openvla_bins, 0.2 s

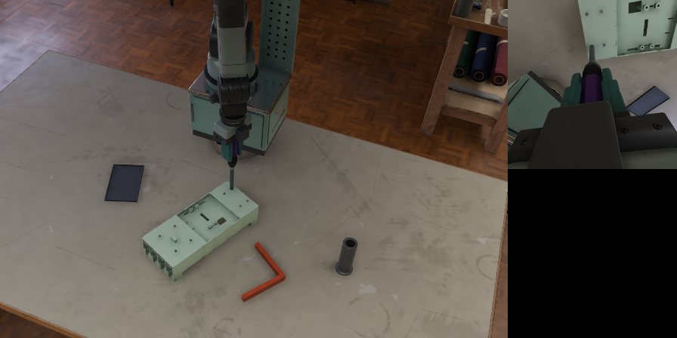R -58 -44 1616, -4 69 72, -69 51 -52, 27. Camera 1347, 4 -70 -72

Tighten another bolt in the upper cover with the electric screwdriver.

128 125 125 128 128 126 0
